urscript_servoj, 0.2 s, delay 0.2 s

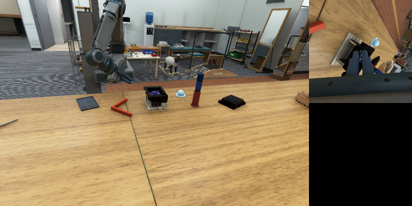R joints 93 43 -20 96 53 86 -87, 73 -481 134, 76 17 -63, 44 57 69, 6. Torso joints 454. Base. Camera -70 -1334 458, 29 83 -47, 95 -30 6
servoj([1.6169, 0.7448, -0.3447, 1.6825, 0.9281, 1.5003, -1.5245])
rq_move(241)
set_torso([0.454])
set_base([0.000, 0.000, 0.0000])

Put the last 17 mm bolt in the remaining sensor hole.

servoj([1.5558, 0.7649, -0.2808, 1.5871, 0.8340, 1.4834, -1.8743])
rq_move(247)
set_base([0.000, 0.000, -0.0005])
